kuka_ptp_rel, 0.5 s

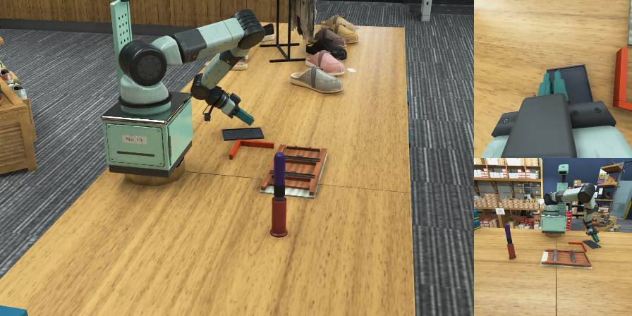R joints -41 78 43 118 46 -86 -28, 228 404 46, 72 29 -63, 37 -93 0, 9. Camera 688 -1697 901, -21 88 -43, 97 23 -1

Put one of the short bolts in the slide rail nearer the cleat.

PTP_REL {A1 -0.39, A2 0.68, A3 -0.27, A4 -0.69, A5 -0.02, A6 -0.24, A7 0.37}
GRIP(9.5)
